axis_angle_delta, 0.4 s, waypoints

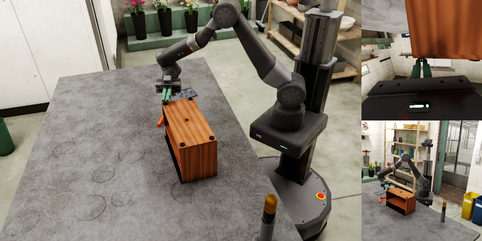R 476 -354 199, 78 61 -14, -62 79 0, 6. Base. Camera 1167 478 867, -55 -60 -59, -69 72 -8

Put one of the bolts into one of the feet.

position: 0.0 0.1 -0.1; rotation: 0.36 0.88 -0.31 0.3; gripper: 2.1
base: 0.0 0.0 0.0
